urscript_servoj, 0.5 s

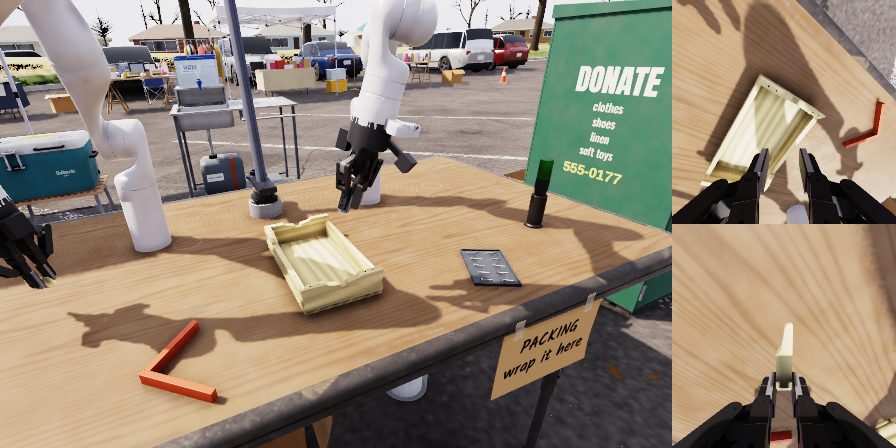R joints -7 33 55 125 -45 56 -38, 313 -503 104, 5 24 -97, -77 63 11, 16. L joints 17 31 -7 87 -15 62 -48, 493 64 207, -8 -27 -96, 53 -83 19, 33. Camera 1073 -218 460, -83 35 -43, 41 91 -4
servoj([-0.1142, 0.5727, 0.9673, 2.1767, -0.7794, 0.9858, -0.6630]) # right
rq_move(209) # right
servoj([0.2991, 0.5421, -0.1227, 1.5112, -0.2534, 1.0758, -0.8347]) # left
rq_move(155) # left

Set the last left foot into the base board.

servoj([-0.0095, 0.4327, 0.8221, 2.2573, -0.7649, 0.9589, -0.3976]) # right
rq_move(255) # right
servoj([-0.2335, 0.5814, -0.7161, 1.5849, -0.2271, 1.0200, -0.3861]) # left
rq_move(159) # left
